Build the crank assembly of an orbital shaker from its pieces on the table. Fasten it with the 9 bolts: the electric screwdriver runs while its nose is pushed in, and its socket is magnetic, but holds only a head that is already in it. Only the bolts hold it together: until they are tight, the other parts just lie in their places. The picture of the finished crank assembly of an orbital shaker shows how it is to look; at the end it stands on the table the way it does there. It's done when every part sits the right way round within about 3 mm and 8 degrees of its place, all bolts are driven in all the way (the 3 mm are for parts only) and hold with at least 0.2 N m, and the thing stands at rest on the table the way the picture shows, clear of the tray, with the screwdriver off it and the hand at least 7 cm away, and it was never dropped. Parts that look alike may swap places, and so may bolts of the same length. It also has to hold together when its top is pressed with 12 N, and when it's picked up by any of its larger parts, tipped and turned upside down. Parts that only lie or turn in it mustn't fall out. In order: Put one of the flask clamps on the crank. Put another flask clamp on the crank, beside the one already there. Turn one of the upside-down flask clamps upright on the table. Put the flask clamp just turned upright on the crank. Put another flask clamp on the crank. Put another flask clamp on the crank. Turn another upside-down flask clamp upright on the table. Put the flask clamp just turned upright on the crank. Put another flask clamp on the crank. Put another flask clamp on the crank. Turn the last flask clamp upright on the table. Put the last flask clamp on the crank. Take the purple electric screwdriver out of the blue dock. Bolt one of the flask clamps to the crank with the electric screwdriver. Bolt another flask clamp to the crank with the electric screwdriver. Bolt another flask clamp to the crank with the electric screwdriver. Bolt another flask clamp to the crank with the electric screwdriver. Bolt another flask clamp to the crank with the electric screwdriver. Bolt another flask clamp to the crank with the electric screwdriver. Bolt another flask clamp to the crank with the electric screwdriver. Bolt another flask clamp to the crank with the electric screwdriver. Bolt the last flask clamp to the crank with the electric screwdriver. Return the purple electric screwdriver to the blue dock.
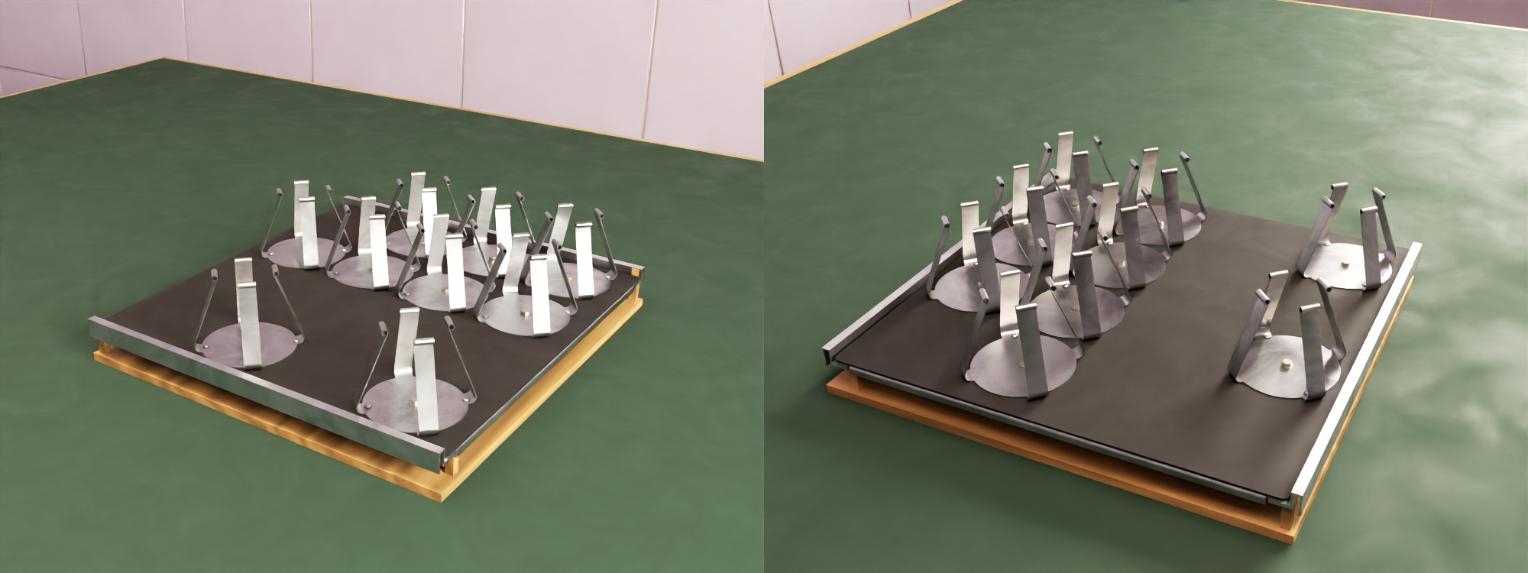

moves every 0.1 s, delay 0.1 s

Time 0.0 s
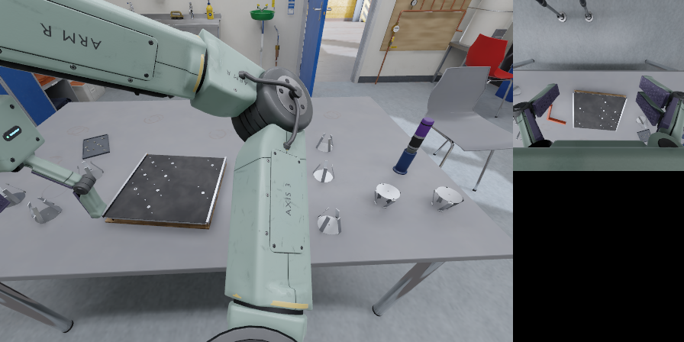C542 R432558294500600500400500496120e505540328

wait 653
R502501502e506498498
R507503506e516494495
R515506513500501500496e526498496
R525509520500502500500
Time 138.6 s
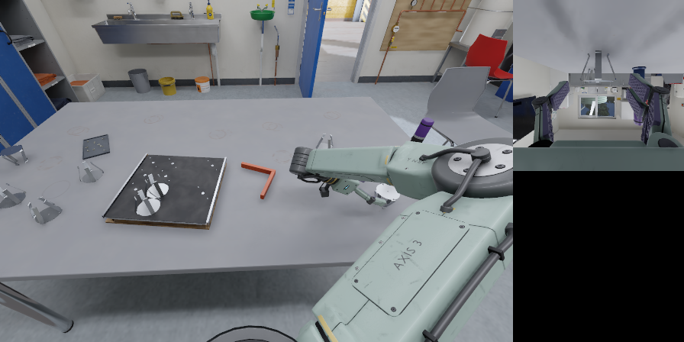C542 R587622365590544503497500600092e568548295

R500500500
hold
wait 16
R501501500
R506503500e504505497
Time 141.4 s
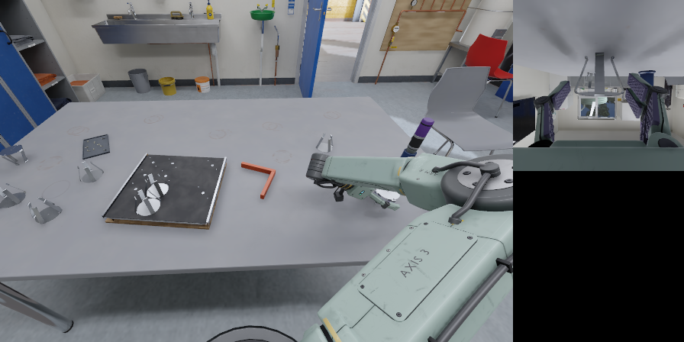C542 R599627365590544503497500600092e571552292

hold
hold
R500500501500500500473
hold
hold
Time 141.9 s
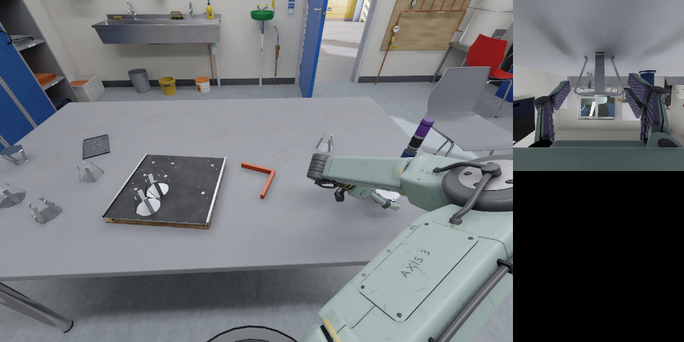C542 R599627365590544503497500600091e571552292

hold
hold
hold
hold
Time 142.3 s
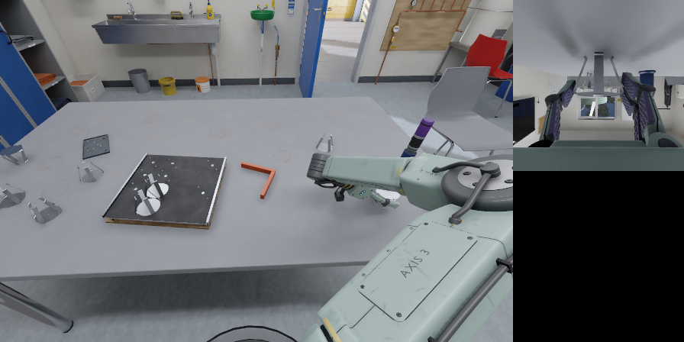C542 R599627365590544503497500600074e571552292

hold
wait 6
R499499500
R499495500500500502500e503500495
R498491500500500504500e506501490
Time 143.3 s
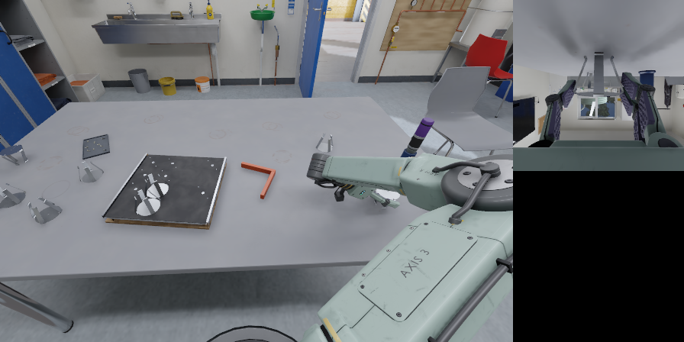C542 R599627365590544503497500600073e571552292

R495492499500500509500e509503486
R492495499499500514500
R490496499499500517500
R488497500500500518500
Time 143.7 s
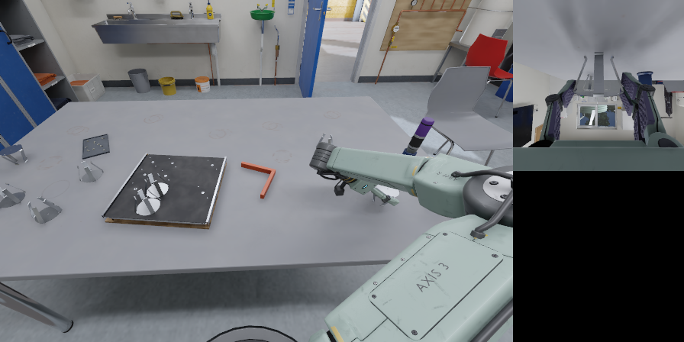C542 R597624365583555503497500600073e574552287

R488498500500500519500
R489499500499500519500e508505486
R489500500499500519500
R489501500499500519500
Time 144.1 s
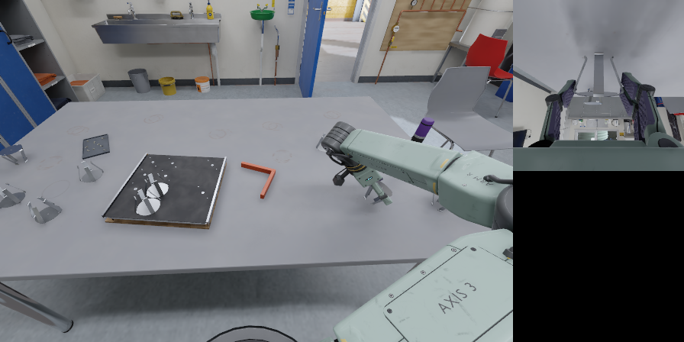C542 R592623365565576502497500600073e577551281

R489500499500500519500
R488501499500500519500
R488502500499500519500
R487503500499500519500
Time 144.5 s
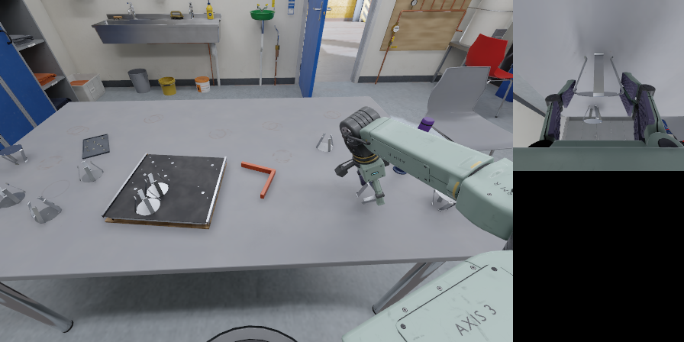C542 R587623365542591502497500600073e580555276

R487504499499501519500
R488504499499501519500
R489504500499500520500e504512498
R488504500500500519500
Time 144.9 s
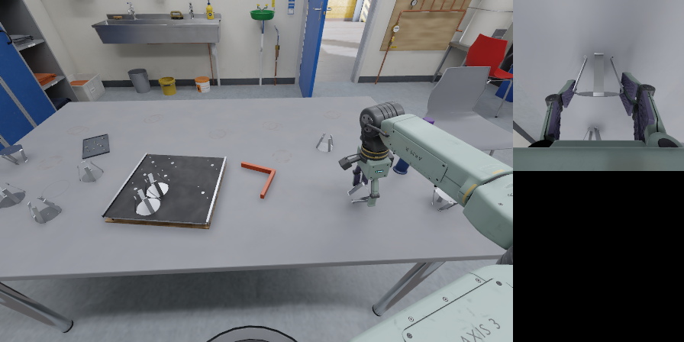C542 R581624365514599500497500600073e582561275

R487502500500500519500
R487502499499500519500
R487501499499500519500
R486501499499500519500
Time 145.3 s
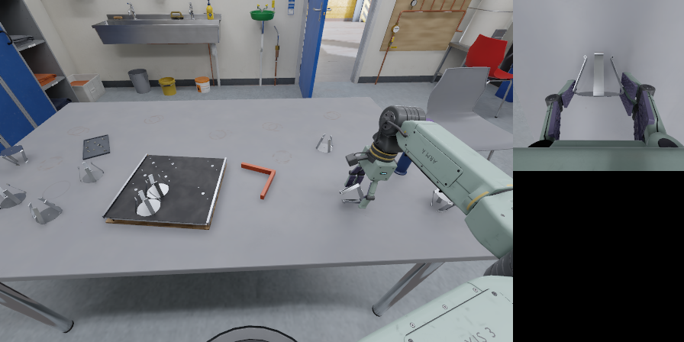C542 R576626364486599500497500600073e584568274

R486501499499500519500
R486501500499500519500
R486501500500500519500
R486501500500500519500
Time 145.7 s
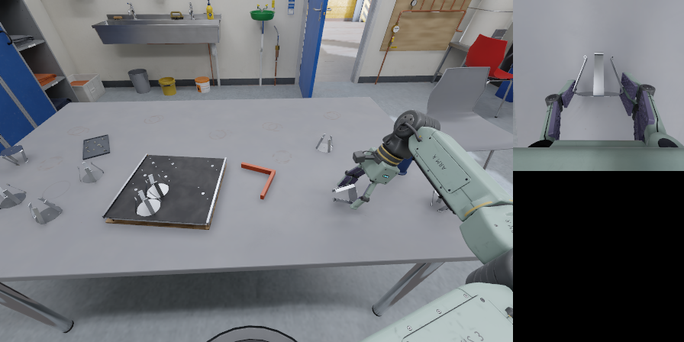C542 R570627364459591499497500600073e584576276

R486501499499500519500
R484501499499500519500
R484502499499500520500
R484502499499500520500
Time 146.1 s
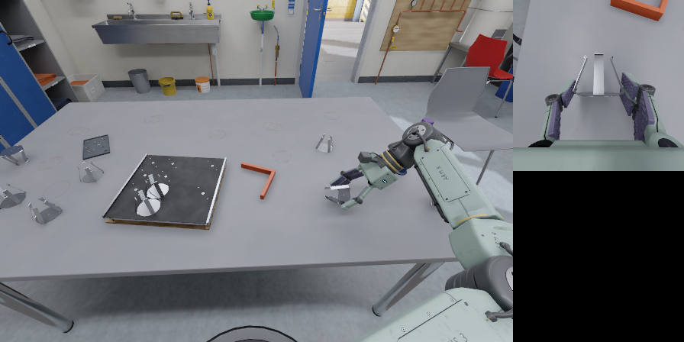C542 R563627364435576498497500600073e583585277

R485504499499500519500
R485505499499500519500
R486505499500500518500
R487504499500500516500
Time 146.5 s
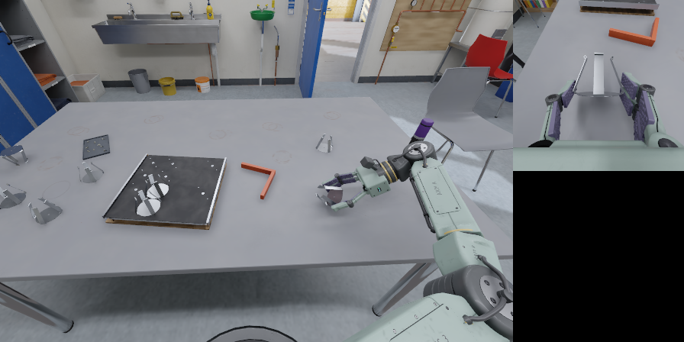C542 R557628364416554497497500600073e581596279

R489503499499500512500
R493501500499500507500
R497500500500500503500
hold
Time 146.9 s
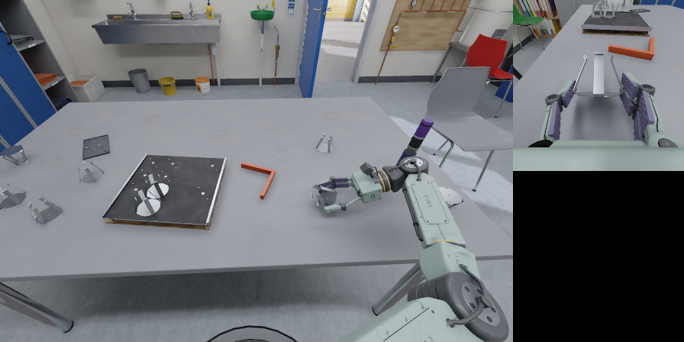C542 R552629363408538497497500600073e579603280

hold
hold
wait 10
R500501500500500500509
R500503500
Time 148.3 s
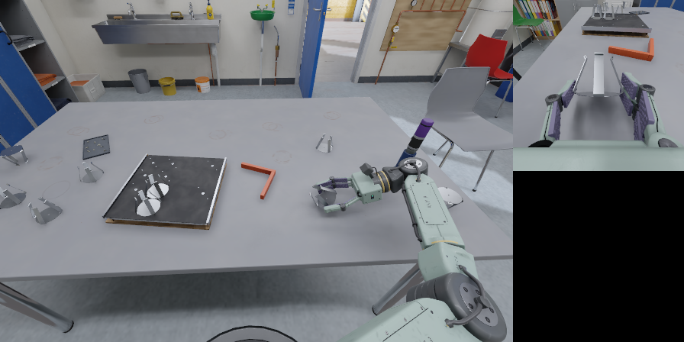C542 R552630363407538497497500600073e579604280

R499505500
R500504500500500494500
R501503500501500488500
R501501500501500484500
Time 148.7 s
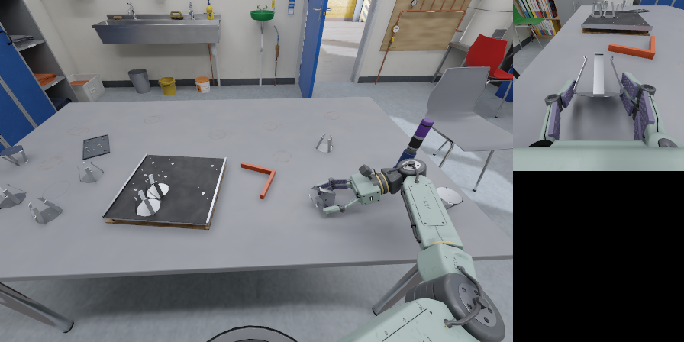C542 R552631363408540497497500600074e579604279

R500502500500500484500
R501502500500500484500e507480494
R501502500501500484500
R500501500501500484500
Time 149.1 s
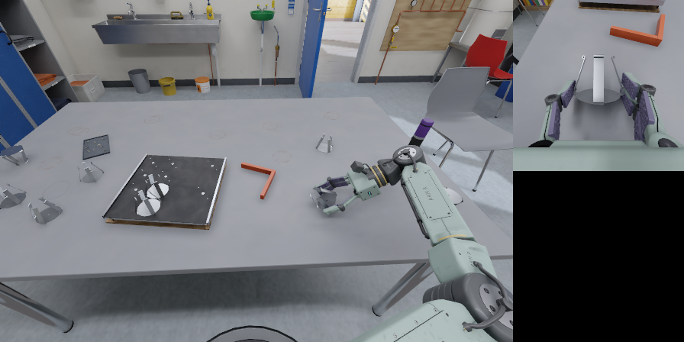C542 R552632363421561498497500600074e582596277

R500501500500500485500
R501502500500500485500
R501503501501500484500
R500502501501500484500
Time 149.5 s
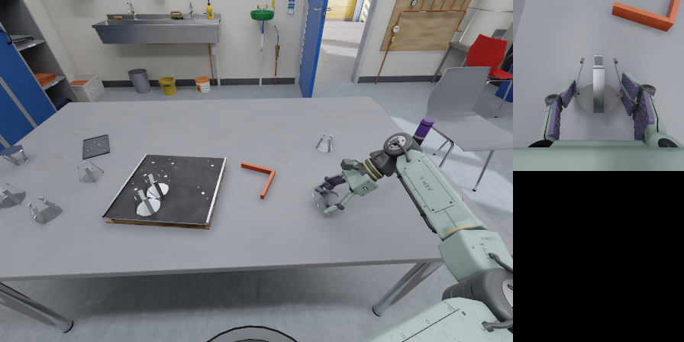C542 R553632363437577498497500600074e584588275

R500502500501500484500
R500502500501500484500
R500502500500500484500
R500502500500500484500
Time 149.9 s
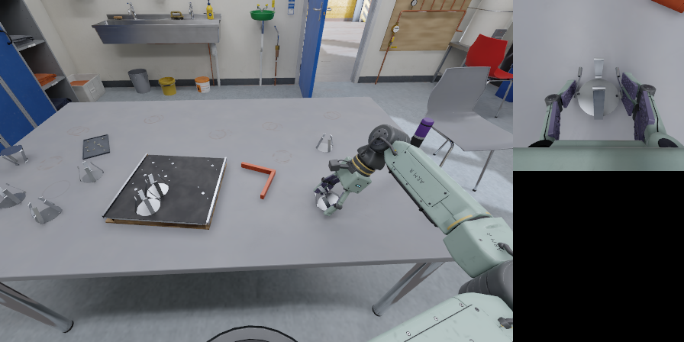C542 R553633364457590499497499600074e585581274

R500503500500499485500
R500502500501499484500
R501502500501500484500
R501502500501500484500
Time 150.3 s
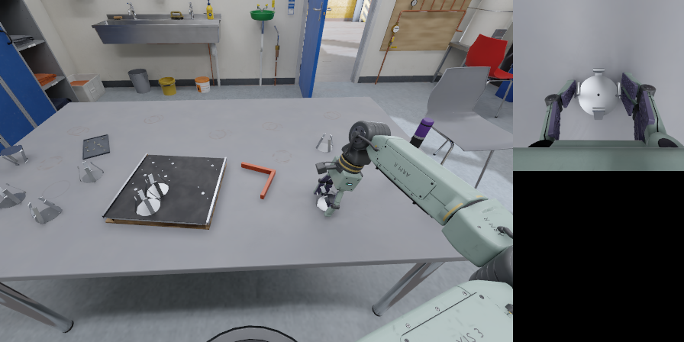C542 R553635364479598499496500600074e584573275

R500503500500500485500
R500502500500500490500
hold
hold
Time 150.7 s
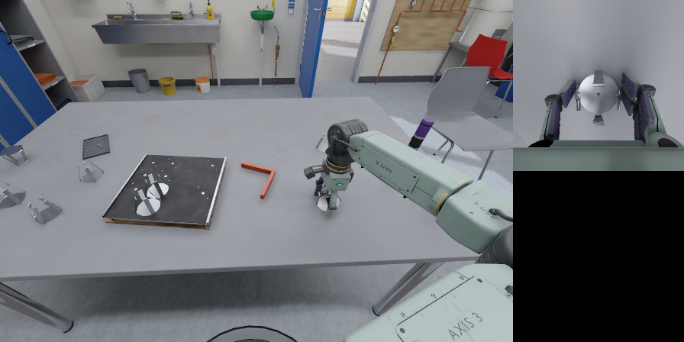C542 R553635364500600500497500600074e582566278

hold
hold
hold
R500500500500500500514
R500500500500500500512
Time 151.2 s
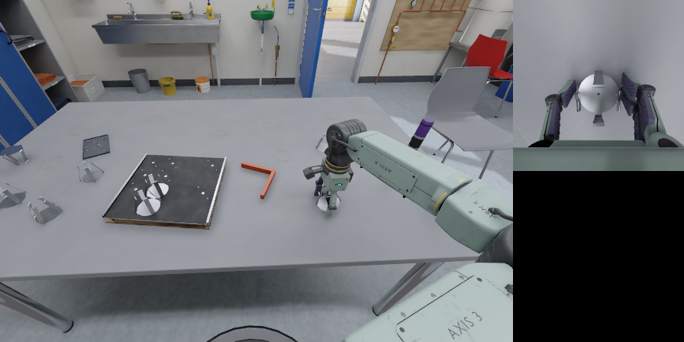C542 R553635364500600500497500600074e582566278

hold
hold
hold
R501496500
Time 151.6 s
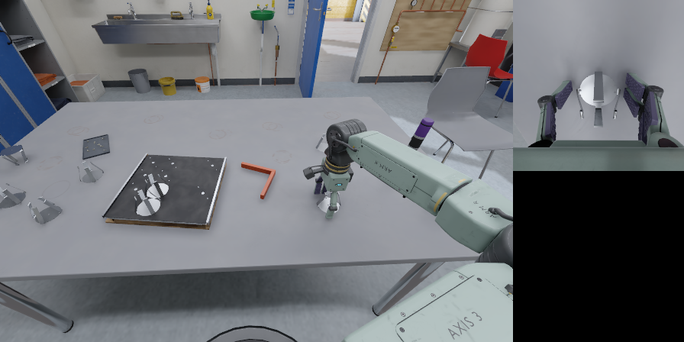C542 R553635364500600500497500600086e582566278

R503490500500500500490
R505483500
R505479500500500500484
R503478501
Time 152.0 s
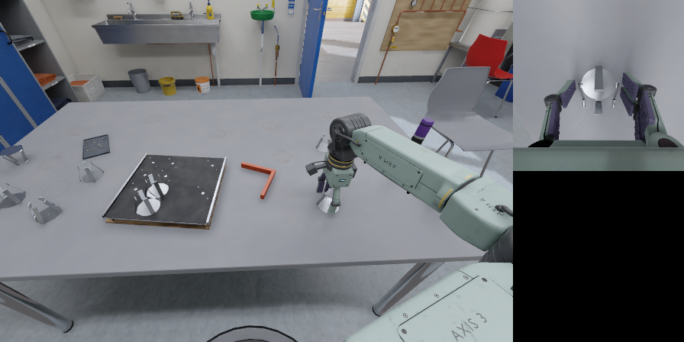C542 R555630364500600500497500600075e582564278

R501483501500500500491
R500489501
R500493501
R500496500
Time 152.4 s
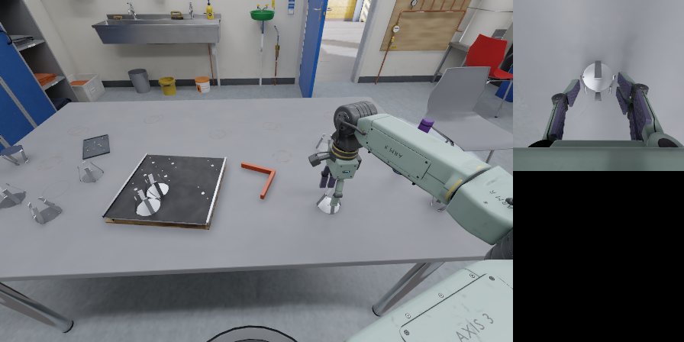C542 R555624364500600500497500600062e581561277

hold
hold
hold
R500500500
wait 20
R501501500
R503502500
R505502500500501500500
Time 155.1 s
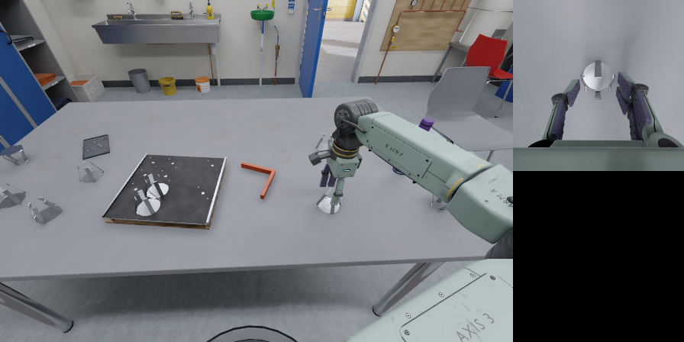C542 R555623364500600500497500600062e581560277

R504502499
R503502499
hold
hold
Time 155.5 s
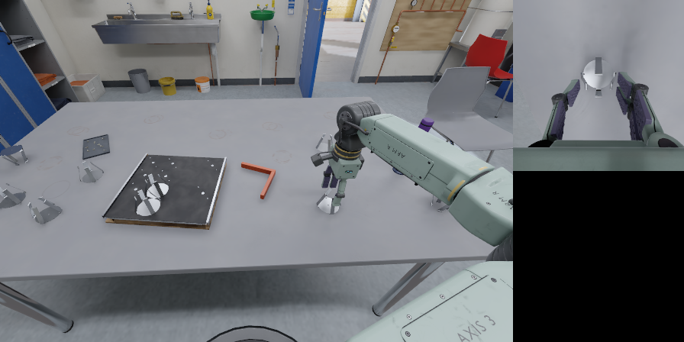C542 R557624364500600500497500600062e582561277

R500500500500500500474
hold
hold
hold
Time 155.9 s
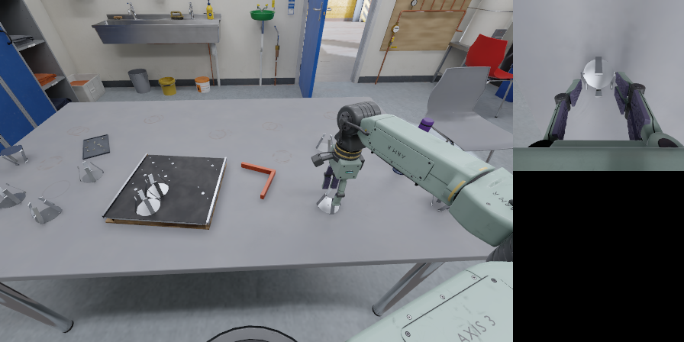C542 R557624364500600500497500600051e582561277

hold
hold
hold
R500500500500500500504
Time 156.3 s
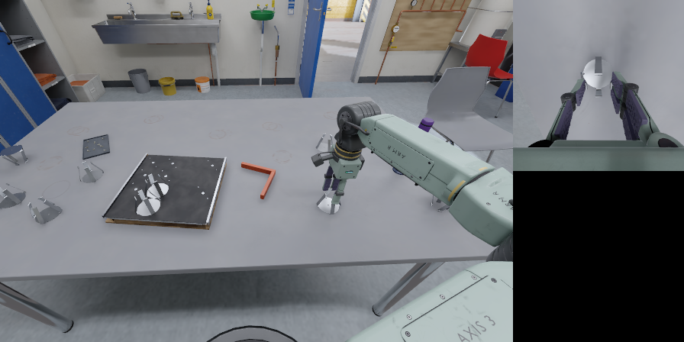C542 R557624364500600500497500600043e582561277

hold
hold
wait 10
R500495500
R499487501
